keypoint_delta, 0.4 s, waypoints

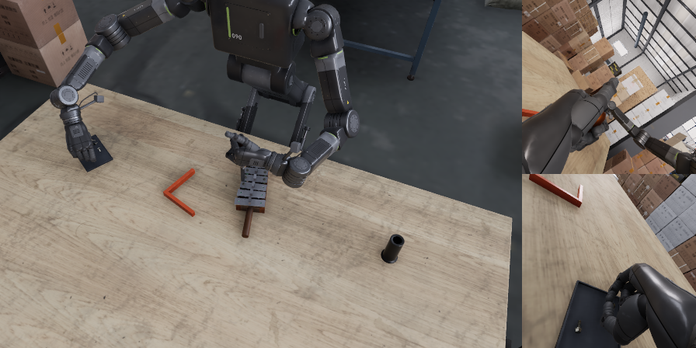R -568 1066 940, 4 100 -9, 42 -9 -90, 0, tips 18 38 106, 20 51 108, 7 44 64, -11 42 57, -22 41 52. L -76 848 863, -51 -20 83, 83 10 54, 0, tips 68 -94 79, 22 -32 70, 5 -30 61, -12 -28 58, -29 -50 72. Base. Camera 1083, 1 77 64, 100 -1 0

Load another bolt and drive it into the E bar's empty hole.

R497499501501501499511501506t501504499i500498499m500500500r500500500l501498501 L500499500500502500500501500t497498501i501497494m500496498r500498496l500500499 B500500500
